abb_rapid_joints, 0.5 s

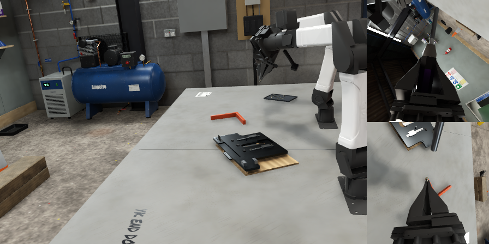R joints -26 -12 111 70 53 58, 325 -279 200, 41 48 -78, 87 4 49, 2. L joints 61 2 95 2 106 34, 327 -143 324, 69 -70 -15, 55 66 -51, 30. Camera 276 1222 540, 25 -91 -32, -97 -23 -10
T_ROB_R: MoveAbsJ [-25.6,-12.4,110.7,69.8,52.6,58.4], vmax, fine, tool0;
T_ROB_R: g_MoveTo 1.8;
T_ROB_L: MoveAbsJ [61.5,2.3,94.5,2.3,105.8,33.9], vmax, fine, tool0;
T_ROB_L: g_MoveTo 29.7;

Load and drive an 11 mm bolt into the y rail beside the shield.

T_ROB_R: MoveAbsJ [-21.0,-16.9,113.8,69.8,47.8,81.0], vmax, fine, tool0;
T_ROB_R: g_MoveTo 0.0;
T_ROB_L: MoveAbsJ [61.5,2.3,94.6,2.2,105.9,33.9], vmax, fine, tool0;
T_ROB_L: g_MoveTo 19.7;
